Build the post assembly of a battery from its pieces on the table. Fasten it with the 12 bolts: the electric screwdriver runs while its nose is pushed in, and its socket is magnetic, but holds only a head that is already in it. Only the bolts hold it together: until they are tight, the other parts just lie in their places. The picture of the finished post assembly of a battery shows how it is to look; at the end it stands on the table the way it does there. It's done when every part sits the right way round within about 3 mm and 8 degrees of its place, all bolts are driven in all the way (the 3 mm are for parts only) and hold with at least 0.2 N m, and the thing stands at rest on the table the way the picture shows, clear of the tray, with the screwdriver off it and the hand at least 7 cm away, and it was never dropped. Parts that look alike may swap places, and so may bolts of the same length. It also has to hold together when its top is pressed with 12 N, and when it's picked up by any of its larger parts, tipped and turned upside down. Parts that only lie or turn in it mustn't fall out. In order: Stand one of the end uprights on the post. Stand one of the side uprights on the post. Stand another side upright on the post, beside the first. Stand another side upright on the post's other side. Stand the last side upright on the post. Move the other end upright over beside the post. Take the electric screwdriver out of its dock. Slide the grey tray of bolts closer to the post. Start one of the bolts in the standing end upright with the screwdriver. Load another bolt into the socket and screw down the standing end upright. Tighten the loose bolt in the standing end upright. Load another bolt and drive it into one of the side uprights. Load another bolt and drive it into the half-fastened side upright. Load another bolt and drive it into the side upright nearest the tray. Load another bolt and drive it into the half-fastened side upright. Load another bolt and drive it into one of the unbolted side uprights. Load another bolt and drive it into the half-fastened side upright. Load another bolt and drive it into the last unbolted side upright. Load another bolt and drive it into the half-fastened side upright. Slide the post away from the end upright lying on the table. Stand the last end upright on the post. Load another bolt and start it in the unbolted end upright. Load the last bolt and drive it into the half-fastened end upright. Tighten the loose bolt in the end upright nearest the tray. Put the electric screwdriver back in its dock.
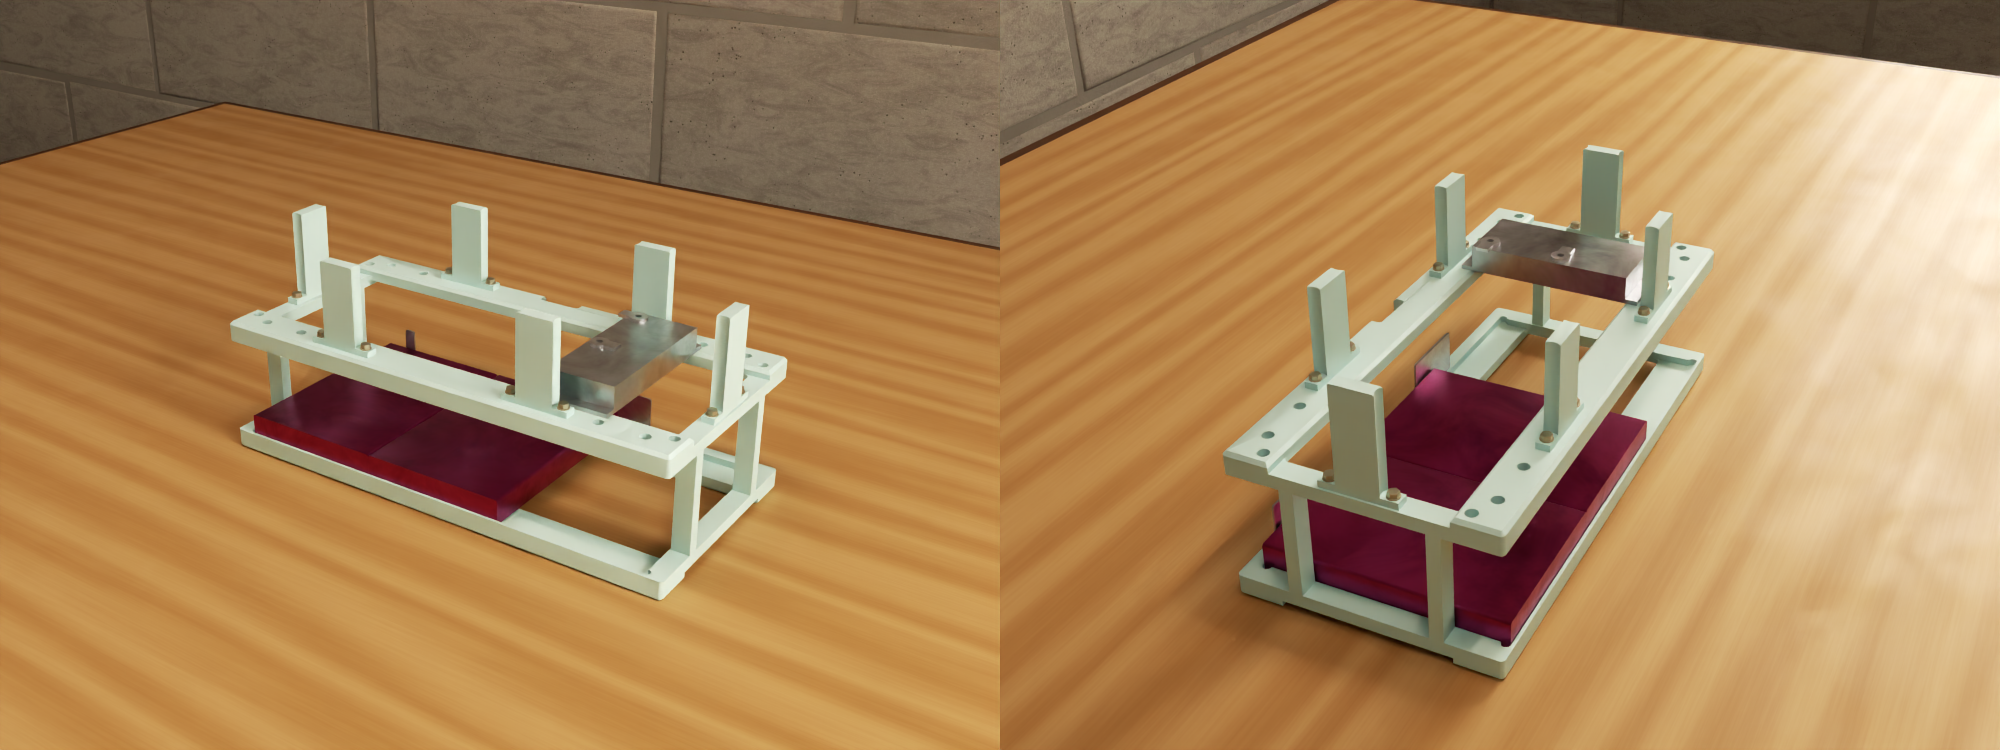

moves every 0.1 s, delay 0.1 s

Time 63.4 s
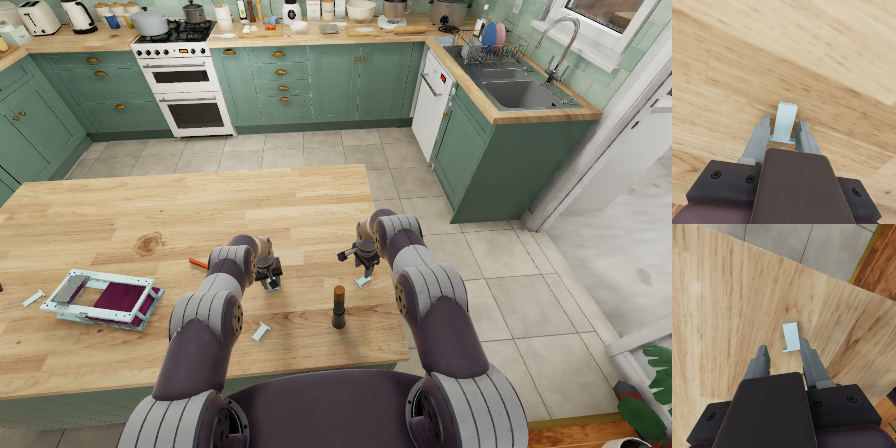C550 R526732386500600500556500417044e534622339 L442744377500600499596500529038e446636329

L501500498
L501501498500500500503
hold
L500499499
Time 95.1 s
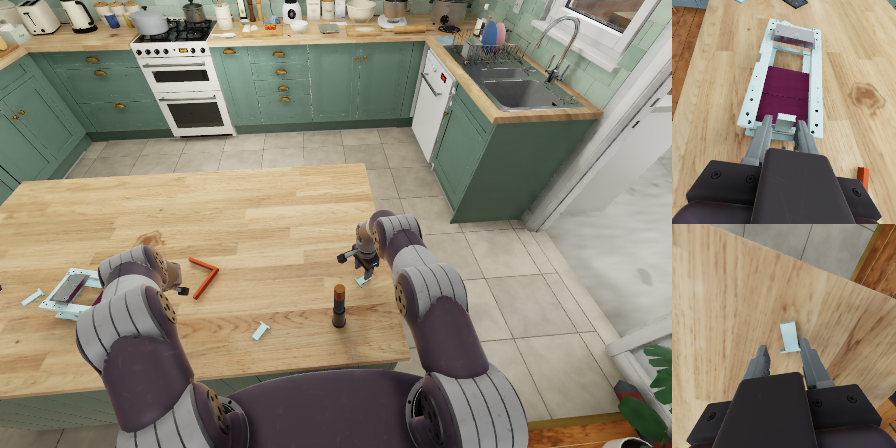C550 R526735383500600499556499417044e534624339 L344712352424564510513500599033e411617314

R500510494 L516483497
L522476496500500498500
R501500498 L531484494502500491500
L540502491505500482500
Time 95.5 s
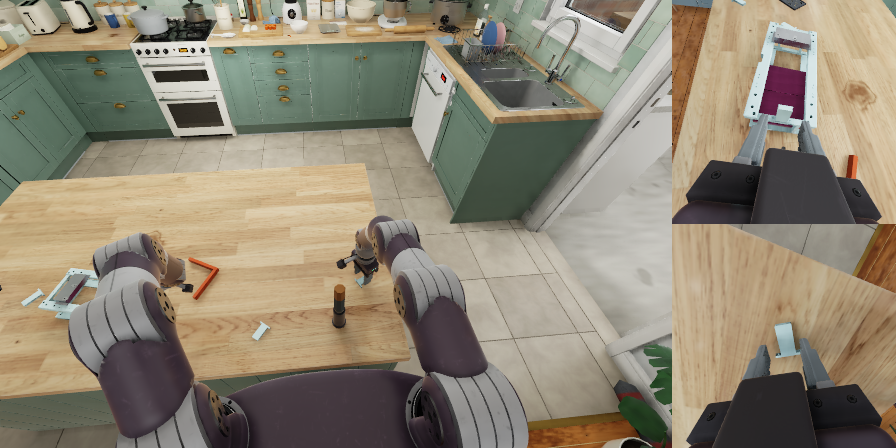C550 R526738382500600500556499417044e534626339 L351705351426566511513499599044e414609314

L544513489506500476500
L546516489506499474500
L548516489506498473500
L549516488505496473500
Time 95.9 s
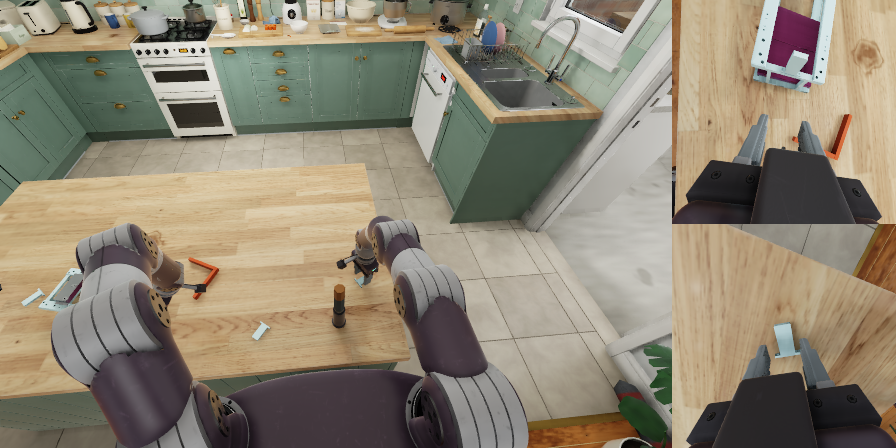C550 R526738382500600500556499417044e534626339 L373712347456588518509484598044e415598310

L550516488504495473500
L550515489504495472500
L549514488504494472500
L548513488503493472500
